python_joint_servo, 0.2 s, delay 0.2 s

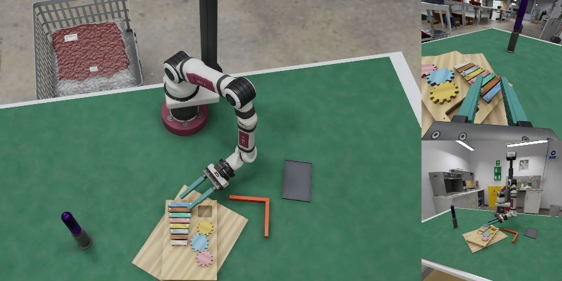R joints -33 57 120 -108 86 -31, 365 -38 71, 42 -85 -31, -89 -46 4, 34. Camera 978 -49 1504, -50 7 -87, 16 99 -1
arm.servo_j([-0.574, 1.003, 2.088, -1.881, 1.496, -0.542])
arm.gripper.move(0.034)

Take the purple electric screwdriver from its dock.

arm.servo_j([-0.303, 0.925, 2.088, -1.989, 1.482, -0.600])
arm.gripper.move(0.052)
